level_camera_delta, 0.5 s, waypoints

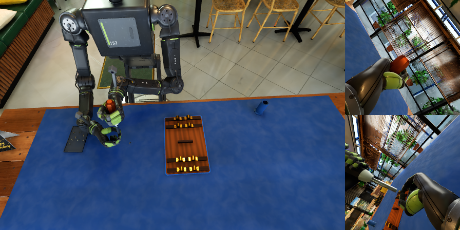R -244 701 338, 99 -7 12, 12 0 -99, 0, tips 18 40 105, 20 50 108, 6 45 63, -10 42 57, -22 42 52. L -271 508 296, -57 -16 -80, -82 2 58, 0, tips 35 -64 102, 20 -37 69, 5 -36 68, -9 -32 64, -22 -30 62. Base. Camera 824, -2 85 53, 100 2 0

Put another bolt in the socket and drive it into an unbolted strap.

R500500500t500503498i500497497m500500501r500500500l500500500 L501494500501500500500t499498499i502490489m500490489r498488488l499490484 B500500500
